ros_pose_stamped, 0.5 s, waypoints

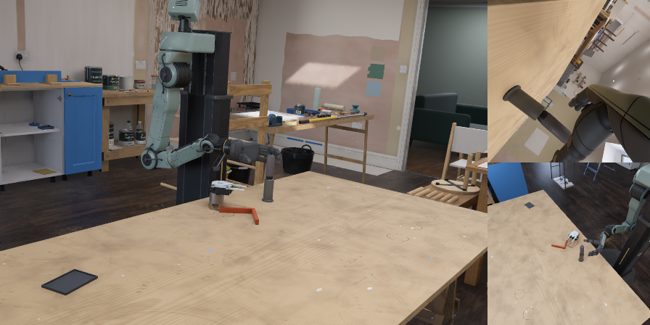R 24 469 156, 34 94 -3, -94 34 -4, 115, tips 20 -13 148, 27 123 150, 5 125 150, -16 126 146. Base. Camera 1710 1706 615, -76 -61 -22, -63 77 7
pose: {position: {x: 0.0237, y: 0.4688, z: 0.1556}, orientation: {x: -0.425, y: 0.578, z: 0.387, w: 0.579}}
gripper: {position: 0.1152}
thumb: {thumb_x: 0.0196, thumb_y: -0.0129, thumb_z: 0.1475}
index: {index_x: 0.0272, index_y: 0.1232, index_z: 0.1497}
middle: {middle_x: 0.0049, middle_y: 0.1252, middle_z: 0.1496}
ring: {ring_x: -0.0164, ring_y: 0.1260, ring_z: 0.1457}
base: {forward: 0.0000, left: 0.0000, turn_left: 0.000}

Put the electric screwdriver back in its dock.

finished: true
